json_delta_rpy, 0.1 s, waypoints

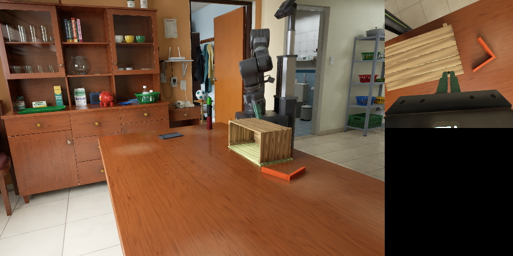R 237 594 988, -28 -12 -95, -8 99 -10, 6. Base. Camera 626 1699 1210, -7 -97 -23, -100 8 -3

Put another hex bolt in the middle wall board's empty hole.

{"arm": {"position": {"x": -24.0, "y": 7.8, "z": 4.1}, "rotation": {"roll": 1.9, "pitch": 1.6, "yaw": 3.7}, "grip": 0.00}, "base": {"forward": -0.1, "left": 0.1, "turn_left": 0.0}}
